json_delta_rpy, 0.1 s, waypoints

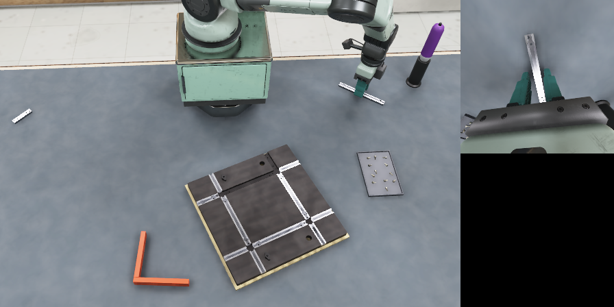R 19 435 23, 0 0 -100, -81 59 0, 28. Camera 1001 -31 1071, -58 3 -81, 5 100 0

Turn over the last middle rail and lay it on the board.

{"arm": {"position": {"x": 0.1, "y": 1.0, "z": -1.5}, "rotation": {"roll": 0.7, "pitch": -0.5, "yaw": 0.0}, "grip": 0.33}}
